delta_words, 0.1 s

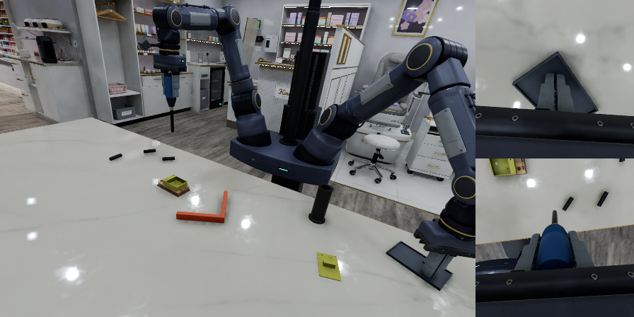R -222 149 808, 0 100 0, -83 0 56, 37. L 478 417 356, 0 100 0, -99 0 13, 2. Base. Camera 1192, 3 43 90, 100 -8 0

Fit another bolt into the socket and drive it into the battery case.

R up 1 tipaway 0 close 37 L right 0 open 1 B500500500
